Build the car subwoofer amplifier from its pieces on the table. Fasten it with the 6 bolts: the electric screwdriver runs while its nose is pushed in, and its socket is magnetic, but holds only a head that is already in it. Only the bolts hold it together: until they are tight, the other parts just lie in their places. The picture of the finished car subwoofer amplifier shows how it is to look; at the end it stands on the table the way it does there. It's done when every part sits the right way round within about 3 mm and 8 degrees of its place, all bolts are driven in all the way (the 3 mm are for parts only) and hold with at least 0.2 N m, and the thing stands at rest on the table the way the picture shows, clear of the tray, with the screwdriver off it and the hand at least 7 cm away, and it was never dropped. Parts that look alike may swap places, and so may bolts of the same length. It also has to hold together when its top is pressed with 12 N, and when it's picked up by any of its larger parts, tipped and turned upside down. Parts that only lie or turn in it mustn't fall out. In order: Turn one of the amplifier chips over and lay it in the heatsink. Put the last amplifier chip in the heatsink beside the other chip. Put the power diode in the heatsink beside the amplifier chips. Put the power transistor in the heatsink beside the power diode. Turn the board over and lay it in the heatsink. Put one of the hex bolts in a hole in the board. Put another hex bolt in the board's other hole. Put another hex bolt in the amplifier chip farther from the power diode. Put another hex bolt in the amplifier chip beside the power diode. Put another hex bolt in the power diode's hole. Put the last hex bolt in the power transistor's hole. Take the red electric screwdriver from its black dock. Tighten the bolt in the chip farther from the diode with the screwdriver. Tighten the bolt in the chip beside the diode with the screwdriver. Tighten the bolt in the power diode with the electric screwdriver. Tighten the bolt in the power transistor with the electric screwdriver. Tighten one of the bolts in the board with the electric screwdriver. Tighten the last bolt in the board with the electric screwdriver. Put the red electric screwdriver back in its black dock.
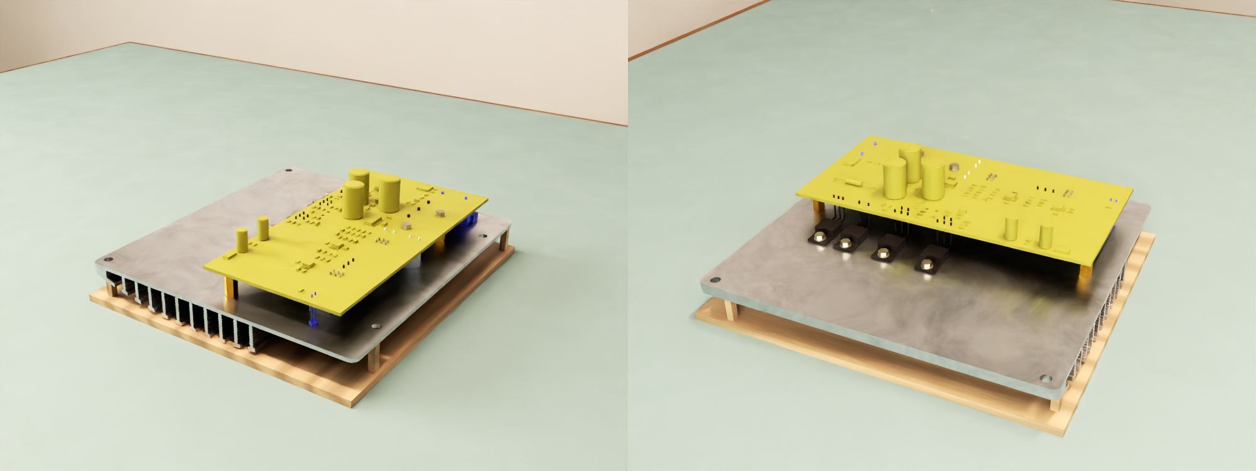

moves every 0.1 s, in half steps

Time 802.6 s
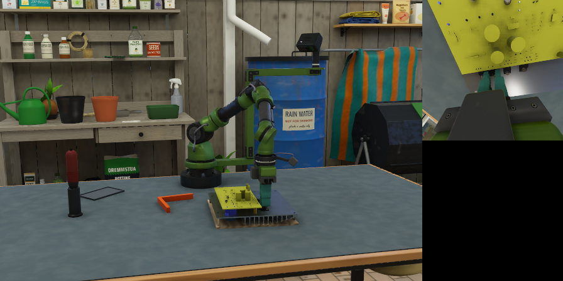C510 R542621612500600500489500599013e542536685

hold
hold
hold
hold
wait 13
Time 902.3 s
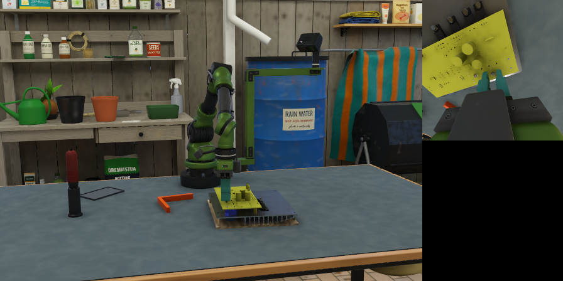C510 R510615609500600501492501400018e508518676

R500506500
R500506500
hold
hold
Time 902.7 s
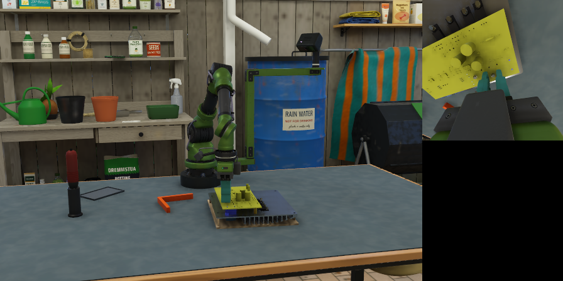C510 R510617609500600501492501400018e508519675

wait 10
R500500500500500500492
hold
hold
hold
hold
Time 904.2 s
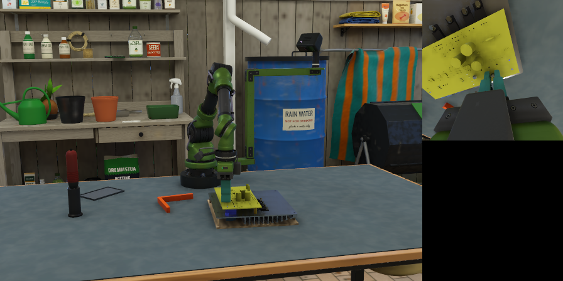C510 R510617609500600501491501400010e508519675

hold
hold
R499498501
hold
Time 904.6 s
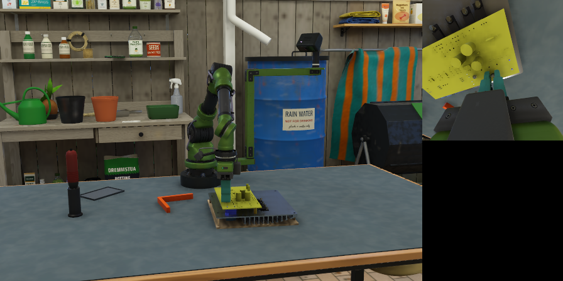C510 R510616609500600501491501400010e508518675

R500500503
R499500504
R500500503
R500500503
